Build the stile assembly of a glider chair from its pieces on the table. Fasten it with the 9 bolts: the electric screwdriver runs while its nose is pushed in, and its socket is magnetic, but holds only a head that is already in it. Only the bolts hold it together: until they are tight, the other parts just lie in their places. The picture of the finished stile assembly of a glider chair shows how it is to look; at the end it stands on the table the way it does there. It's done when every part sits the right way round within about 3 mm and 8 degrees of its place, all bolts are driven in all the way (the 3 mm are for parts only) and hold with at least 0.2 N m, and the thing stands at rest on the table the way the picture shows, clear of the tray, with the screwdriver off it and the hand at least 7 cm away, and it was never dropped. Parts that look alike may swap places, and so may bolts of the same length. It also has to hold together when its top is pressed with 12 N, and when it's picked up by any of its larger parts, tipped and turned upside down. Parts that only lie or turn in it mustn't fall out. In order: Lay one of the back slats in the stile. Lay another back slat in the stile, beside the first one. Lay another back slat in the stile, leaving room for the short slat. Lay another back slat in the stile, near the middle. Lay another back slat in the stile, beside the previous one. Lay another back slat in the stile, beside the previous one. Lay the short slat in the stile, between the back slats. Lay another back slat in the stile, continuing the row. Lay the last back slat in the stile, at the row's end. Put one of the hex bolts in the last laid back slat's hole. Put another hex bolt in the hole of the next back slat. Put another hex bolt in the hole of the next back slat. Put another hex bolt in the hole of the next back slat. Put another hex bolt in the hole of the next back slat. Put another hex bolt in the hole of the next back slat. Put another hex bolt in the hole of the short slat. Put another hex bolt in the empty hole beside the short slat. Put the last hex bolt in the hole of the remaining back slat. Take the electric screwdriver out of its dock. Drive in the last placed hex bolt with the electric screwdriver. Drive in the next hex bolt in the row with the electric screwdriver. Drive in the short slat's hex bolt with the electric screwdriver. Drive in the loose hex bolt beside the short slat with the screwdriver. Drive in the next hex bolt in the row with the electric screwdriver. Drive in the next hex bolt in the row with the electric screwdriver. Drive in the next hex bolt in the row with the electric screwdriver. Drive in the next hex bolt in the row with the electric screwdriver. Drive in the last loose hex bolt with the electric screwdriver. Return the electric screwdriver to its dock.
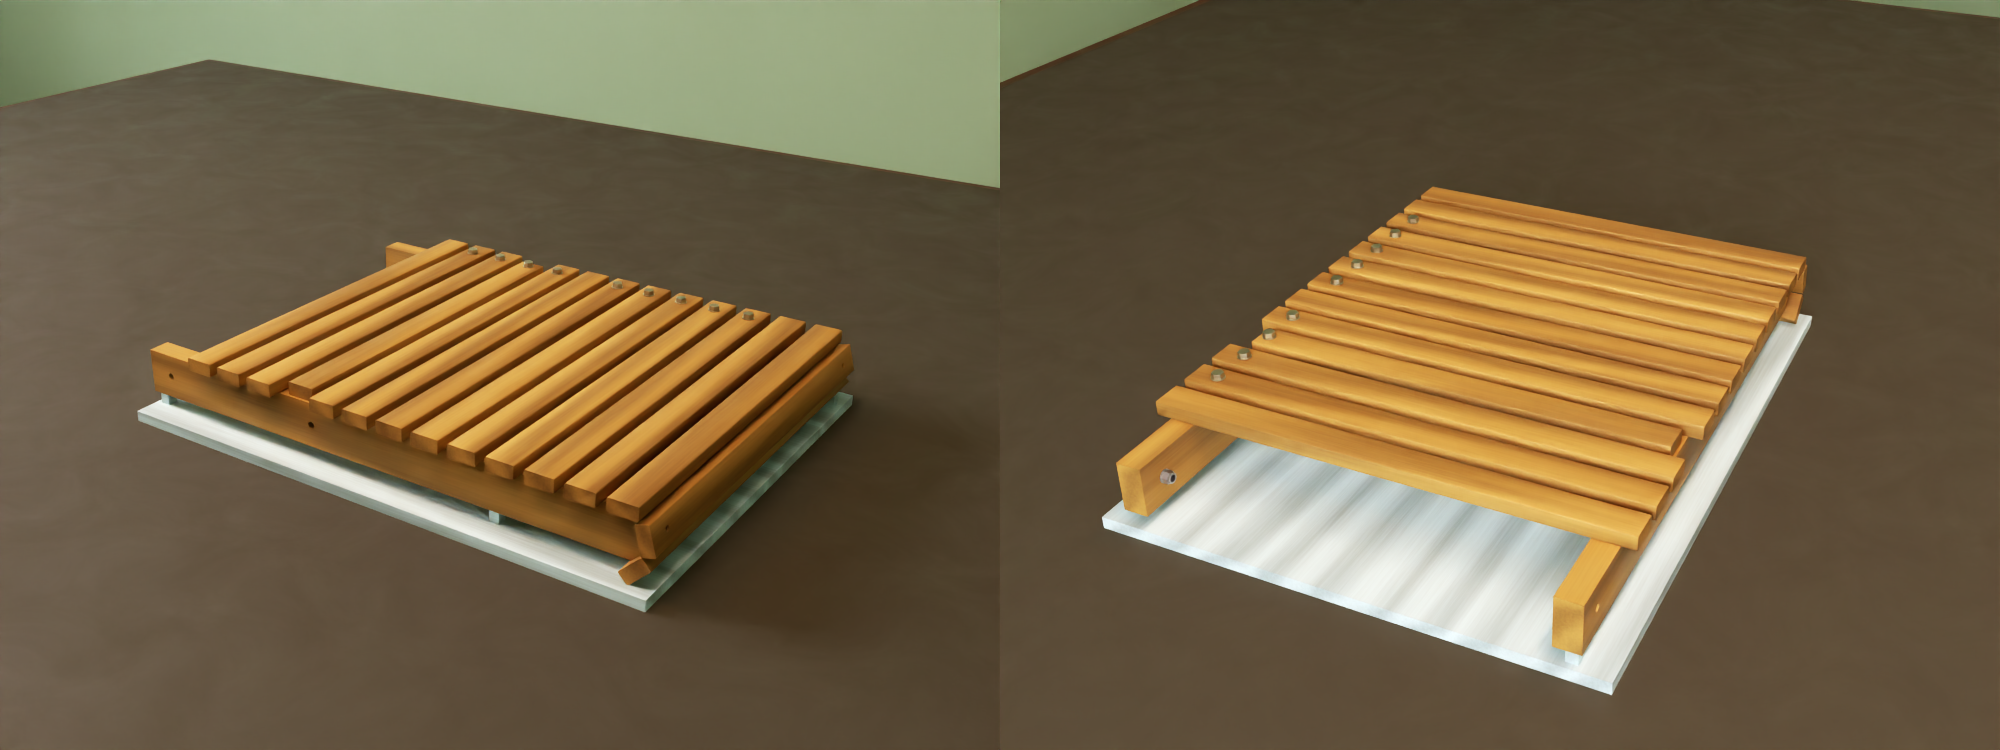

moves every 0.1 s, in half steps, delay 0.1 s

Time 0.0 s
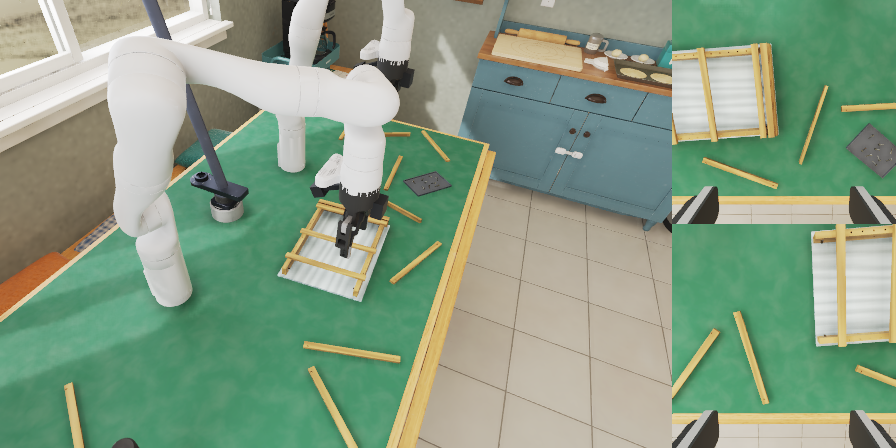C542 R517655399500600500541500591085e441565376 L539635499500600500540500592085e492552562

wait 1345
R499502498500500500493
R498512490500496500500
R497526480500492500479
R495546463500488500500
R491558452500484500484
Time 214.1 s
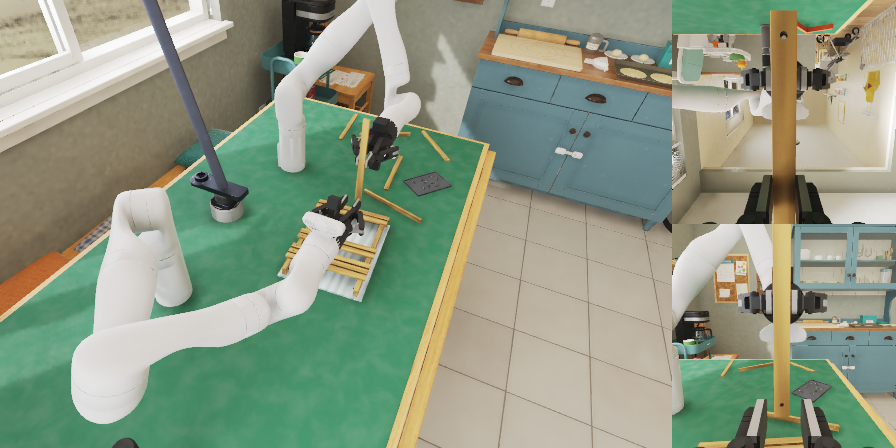C542 R517663441540500592592501460024e431639316 L523644458460500408592500460015e535572556

R512502532
R515502548500498500500
R519502546
R516500537
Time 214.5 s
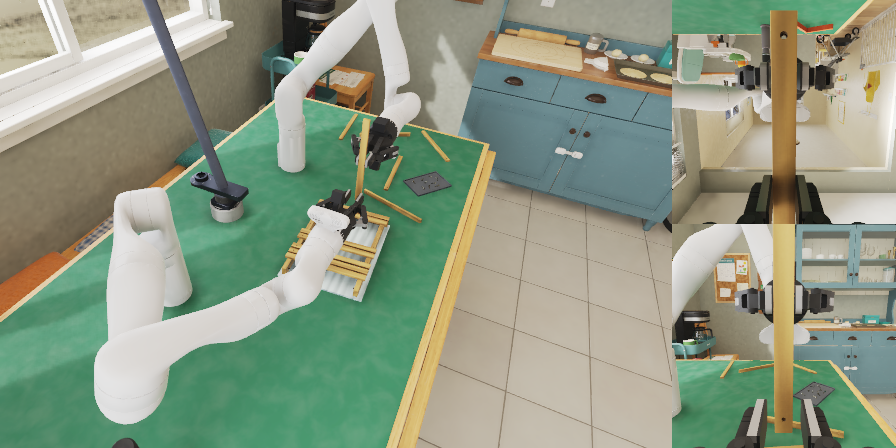C542 R520664448539500592592501461024e436642317 L523644458460500408592500460015e535572556

R508500523498500501500
R504502511
R501500504500500500488
hold
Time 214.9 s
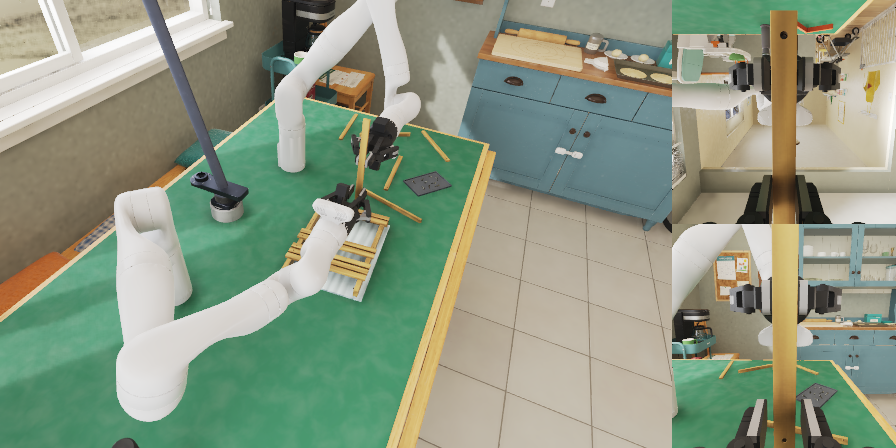C542 R522664452539501592592500461024e442645319 L523644458460500408592500460015e535572556

hold
hold
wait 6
Re492542495
hold
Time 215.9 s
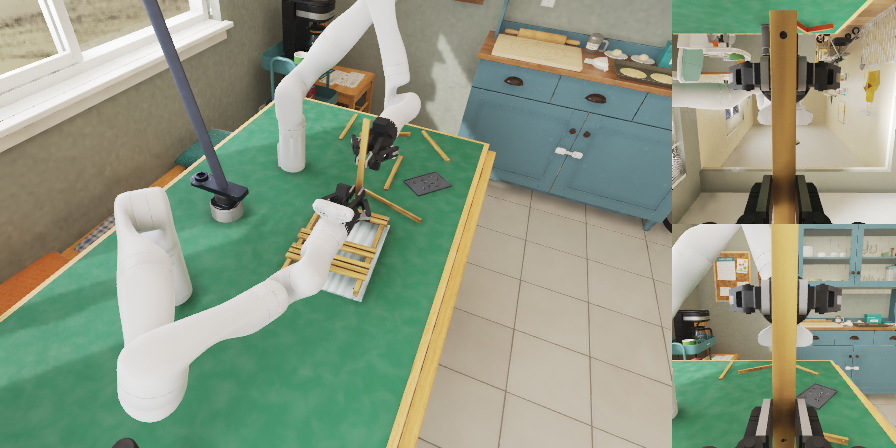C542 R522664452539501592592501461015e442645319 L523644458460500408592500460015e535572556

hold
hold
hold
hold
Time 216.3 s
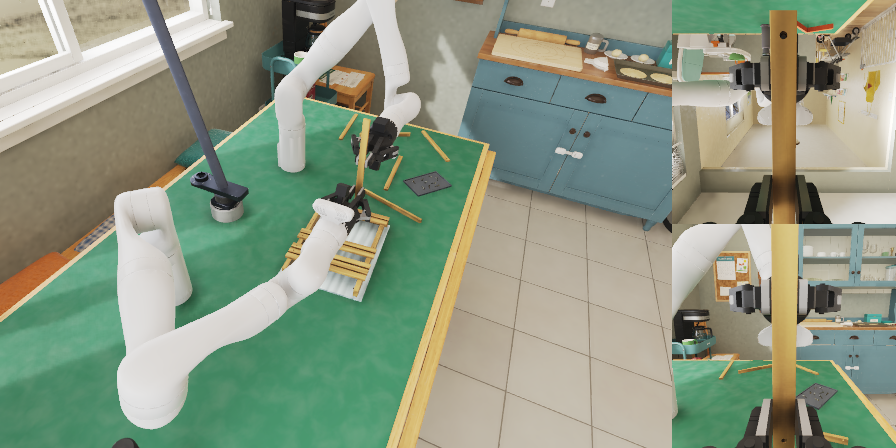C542 R522664452539501592592501461015e441650318 L523644458460500409591500460015e535572556

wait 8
L500500500498500501514
hold
hold
hold
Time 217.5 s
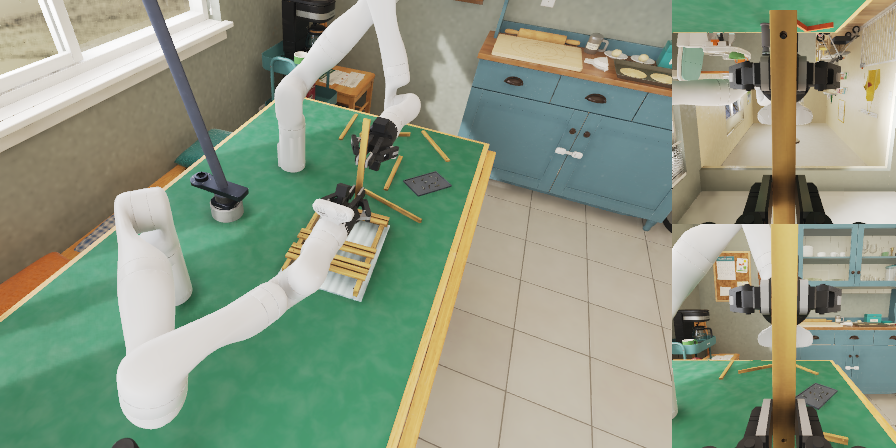C542 R522664452539501592592501461015e441650318 L523644458460500408592500460025e535572556

hold
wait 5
L506498511
L515498531
R494500489 L522498543
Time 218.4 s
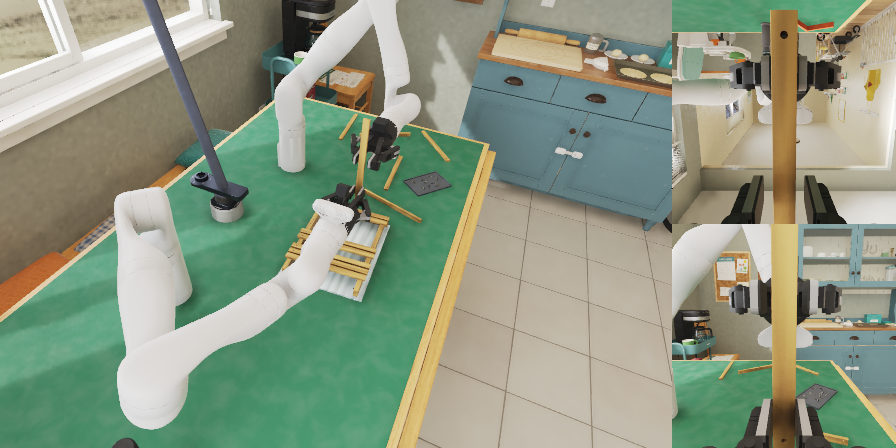C542 R522664452539501592592501461015e441650318 L523643458459499409591500459029e535572556

R485500471499500503500 L518500543
R478508470494502517500 L516504537503502490500
R473524491483502540500 L517514528507502478500
R471534513476504556500 L522524526512504462500
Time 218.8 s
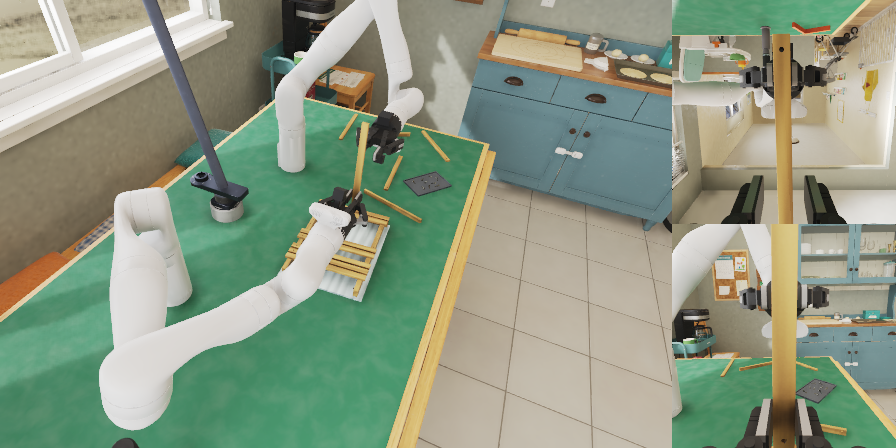C542 R519665448540504592592504460015e436645317 L527644467460501408592498460029e535571561

R473536525473508561500 L531532531516506445500
R476534528473512559500 L537536538520510433500
R478534527473514555500 L539538541523516430500
R479532525475516548500 L537538542526522431500
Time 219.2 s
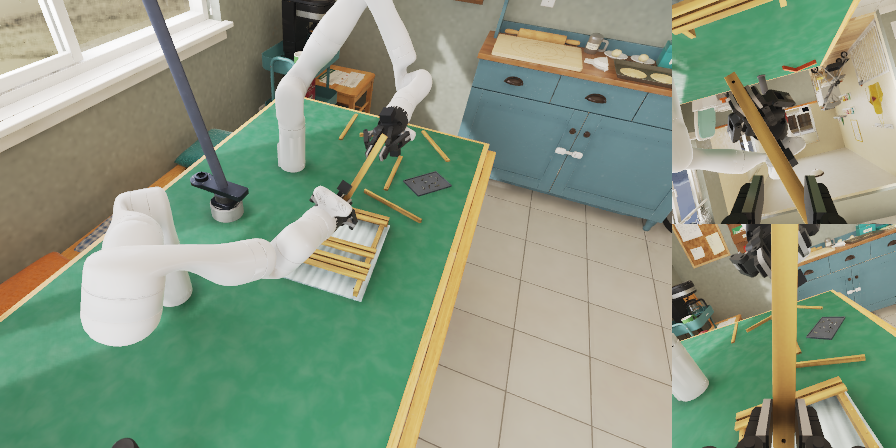C542 R513672452536536586581534452015e439605330 L533650474461525411584470454029e525564563

R481528524477516542500 L539538543526526431500
R483524519478516538500 L540540545527530433500
R487522516480516533500 L541542547528534437500
R487520516481516528500 L538542546529540440500
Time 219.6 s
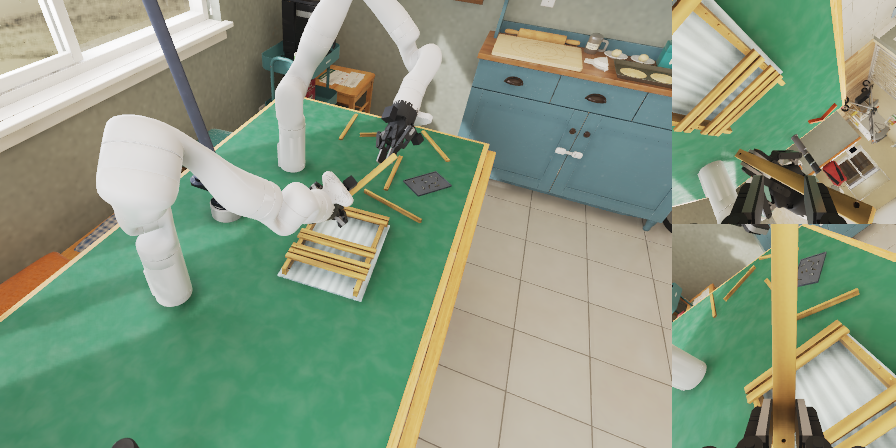C542 R509678456530560575561549437015e443577357 L542658483467558425552445434029e514558562

R487518516482516526500 L541542547533544443500
R486516514484516525500 L540542545534546447500
R487514511483516523500 L537540542535550449500
R488514513484514521500 L533538543537552455500
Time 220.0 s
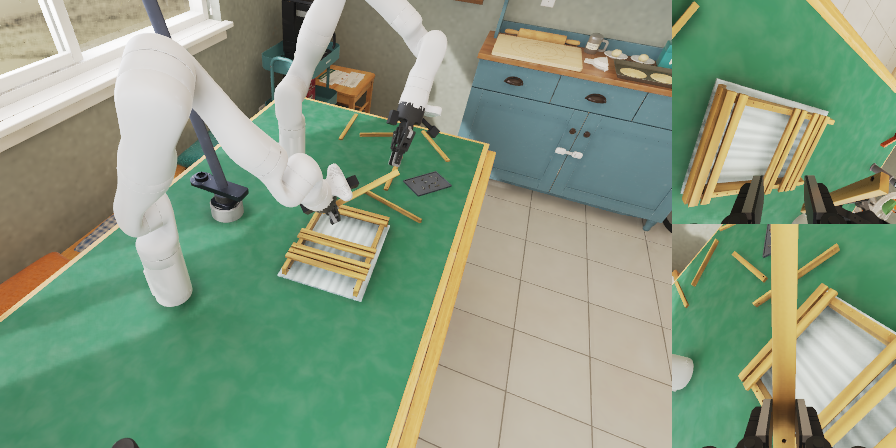C542 R506682459524573563542551425015e444564380 L550667493477583449505449414029e509557559

R490514512483514519500 L531536544537552461500
R491516512483516519500e495478591 L531538544538552465500
R491514512483516519500 L533538543540554470500
R489512510483516517500e492486588 L528532537536548476500
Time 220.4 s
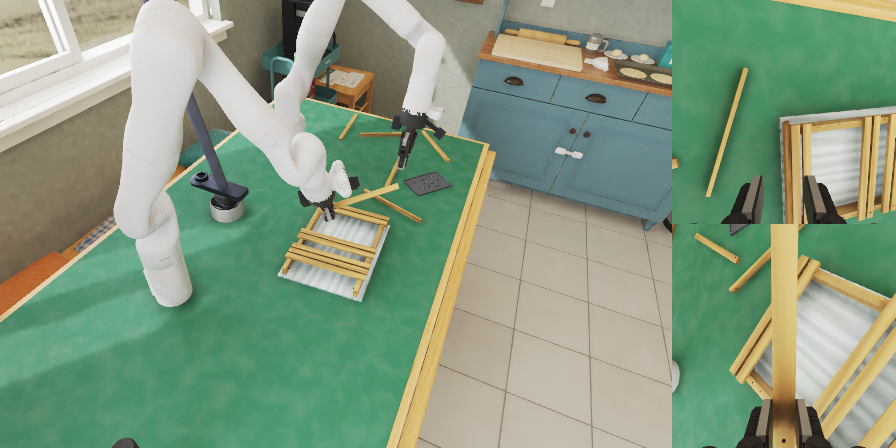C542 R504686462519583553526547416015e443558398 L558674503491597478460476411029e507557554

R489514510483516517500 L522524526528534483500
R486514514483518517500e493494579 L510516516518520491500
R487514511483518517500 L502510506509510497500
R487514511482518515500e493500575 L499504503
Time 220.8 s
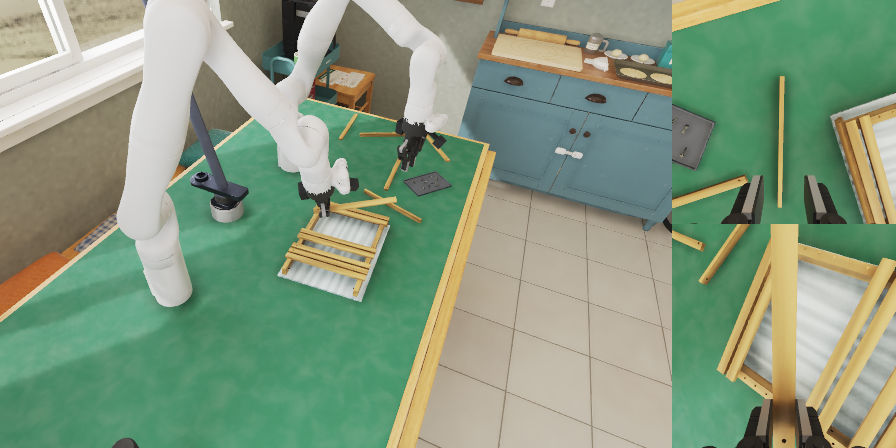C542 R501689464513590541510540409015e443556415 L563679508500600499436499423029e508558548

R489516510480518516500
R490514512480518514500e497506573
R490516512480520514500
R488520515480520514500e503514573
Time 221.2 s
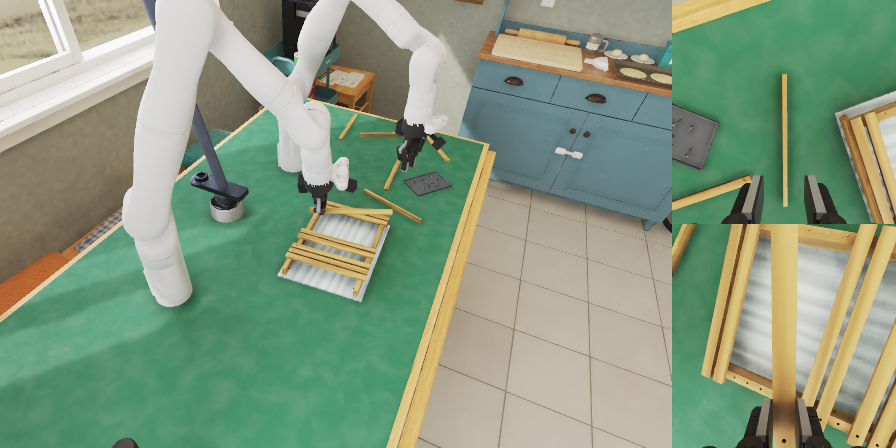C542 R499691466508596528493528404015e442557429 L563679509501600500435501424029e508558547

R486526514478522515500
R482532515476524515500e509526588
R484544514475524513500
R488550513480518509500
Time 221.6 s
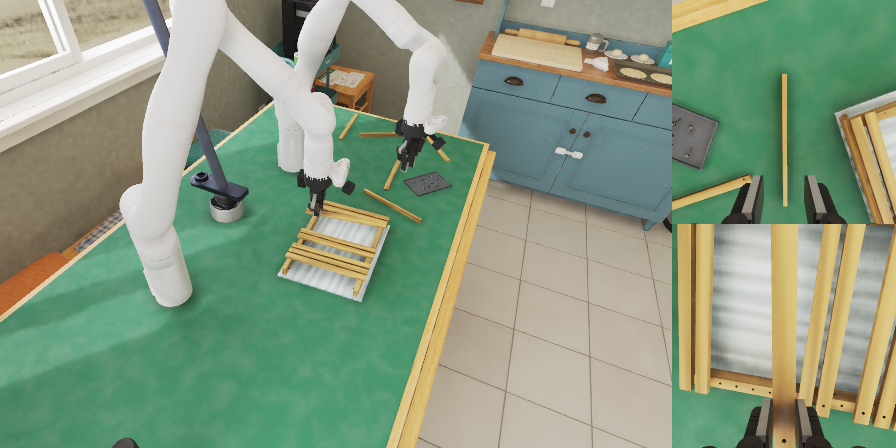C542 R496696469500599512475512404015e443560444 L563679509500600500435501424029e508558547

R494548507489510506500
R497534503
R500518500
hold
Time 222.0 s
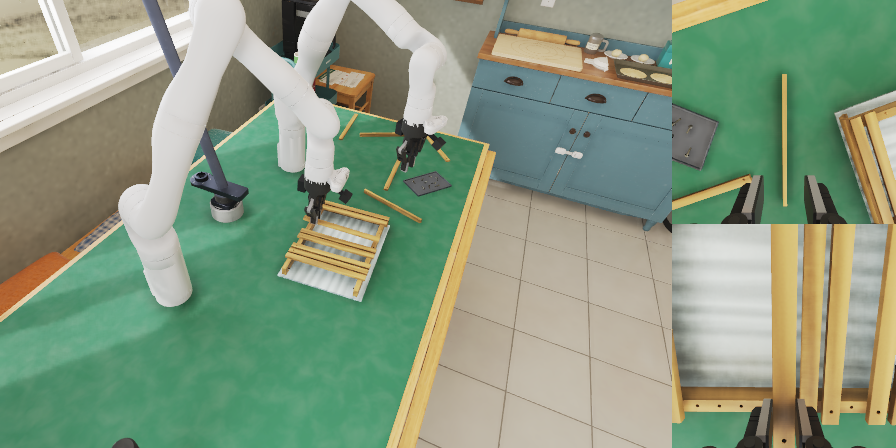C542 R494705471496600503467501406015e447566455 L563679509500600500435501424029e508558547

hold
hold
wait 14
L500502500
R500510500 L496514501
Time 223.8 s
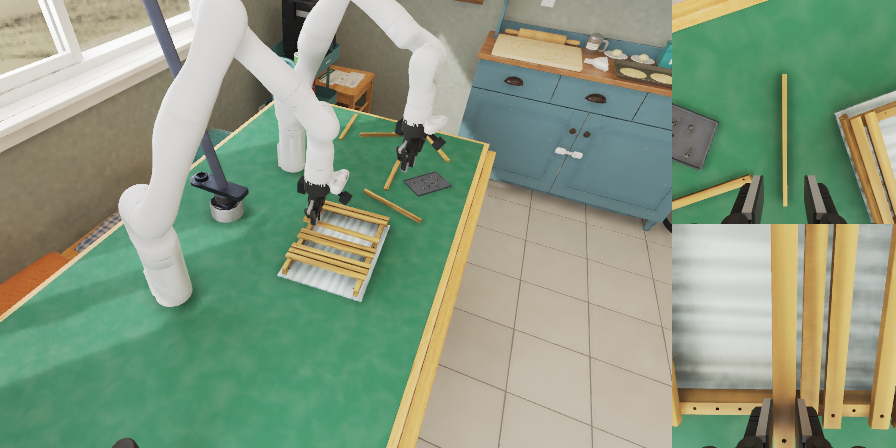C542 R494705471496600503467502406015e448566455 L563679509500600500435501424029e508558547

R499522498498500501500 L493534505500500500503
R497526497 L490560508
R499518498 L487578511500500500496
R502512499 L484592514
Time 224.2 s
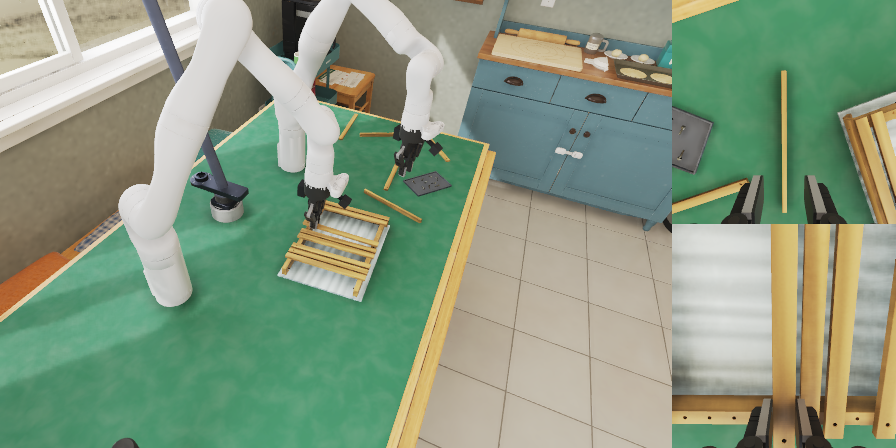C542 R494709471496600502467501406015e450568457 L562686509500600500435501424033e511559546

R500510500 L484594514500498500492
L485590512
L488582509
R500500500 L491570505
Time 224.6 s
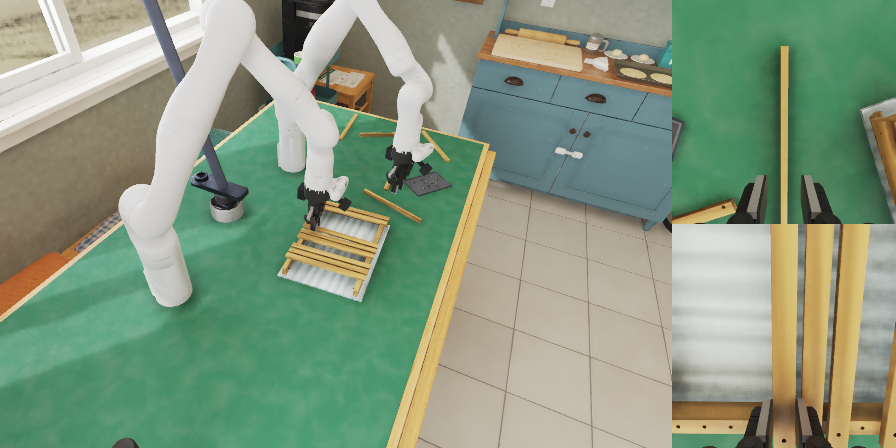C542 R494711471496600502467501406015e451569457 L559706512500600501436500423024e519565541

L497558503
L500540500
L498528501
L500518500
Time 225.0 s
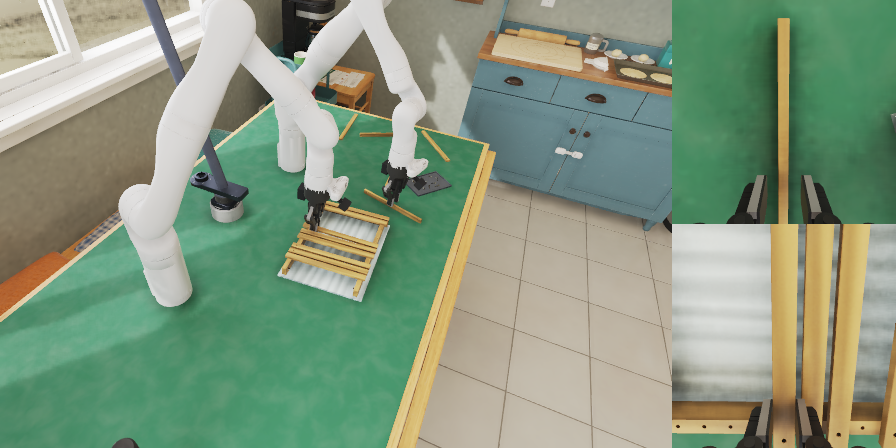C542 R494711471496600502467501406015e451569457 L558718513500600501436500423024e526571536

L500514500
hold
L500502500500500500483
hold
